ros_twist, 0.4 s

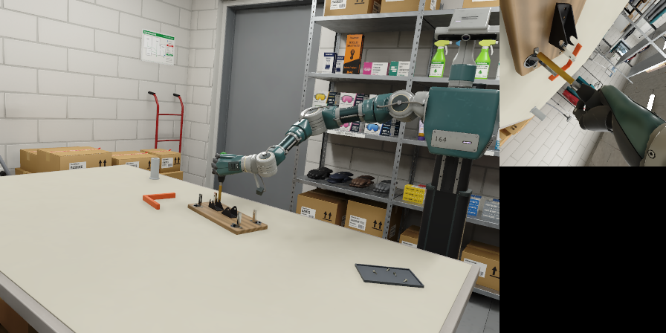R 398 -735 154, -35 -94 -5, 93 -34 -16, 0, tips 35 64 102, 20 38 67, 5 37 67, -9 33 63, -22 31 60. Base. Camera 1482 225 420, -79 -58 -18, -60 79 9

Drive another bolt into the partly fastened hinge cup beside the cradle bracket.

twist: {linear: {x: -0.006, y: -0.009, z: -0.004}, angular: {x: 0.06, y: -0.04, z: 0.00}}
gripper: {position: 0.000}
thumb: {thumb_x: 0.000, thumb_y: 0.000, thumb_z: 0.000}
index: {index_x: 0.000, index_y: 0.000, index_z: 0.000}
middle: {middle_x: 0.000, middle_y: 0.000, middle_z: 0.000}
ring: {ring_x: 0.000, ring_y: 0.000, ring_z: 0.000}
little: {little_x: 0.000, little_y: 0.000, little_z: 0.000}
cmd_vel: {linear: {x: 0.000, y: 0.000}, angular: {z: 0.000}}
